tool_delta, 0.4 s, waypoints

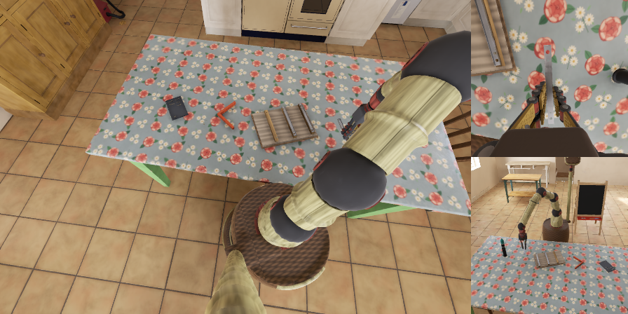R 549 773 470, 1 100 0, 99 -1 13, 14. Base. Camera 1623, 0 91 40, 100 0 0

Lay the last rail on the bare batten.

R499501501500500500486 B502504500
